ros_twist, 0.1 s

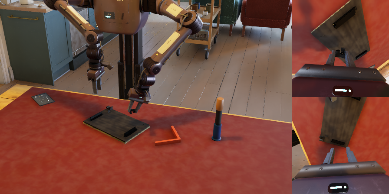R 435 5 201, 0 0 -100, 100 0 0, 38. L 416 193 98, -1 -39 -92, 49 -80 34, 30. Base. Camera 1922 746 1007, -85 -27 -46, -30 95 -1

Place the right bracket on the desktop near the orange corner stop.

right_twist: {linear: {x: 0.000, y: 0.000, z: 0.000}, angular: {x: 0.00, y: 0.00, z: 0.00}}
right_gripper: {position: 0.038}
left_twist: {linear: {x: -0.006, y: 0.103, z: -0.025}, angular: {x: 0.58, y: -0.39, z: -1.32}}
left_gripper: {position: 0.000}
cmd_vel: {linear: {x: 0.000, y: 0.000}, angular: {z: 0.00}}
